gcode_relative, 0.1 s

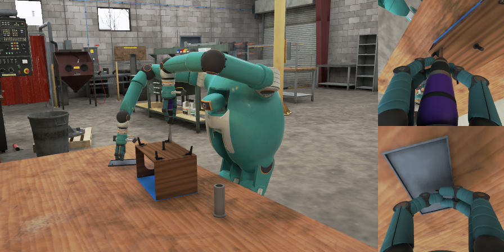R 508 -353 781, 14 2 -99, 58 81 10, 0, tips 0 -5 128, 12 5 129, -12 5 129. L 373 -39 1044, 1 -4 -100, 77 64 -2, 20, tips 0 19 144, 12 -19 146, -12 -17 146. Base. Camera 1099 1338 1319, -51 -84 -20, -85 52 -3

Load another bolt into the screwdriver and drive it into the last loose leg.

T1 G91 G1 X0.0 Y0.0 Z0.0 A0.0 B0.0 C0.0 S0.3
T2 G91 G1 X0.0 Y0.0 Z0.0 A0.0 B0.0 C0.0 S5.5
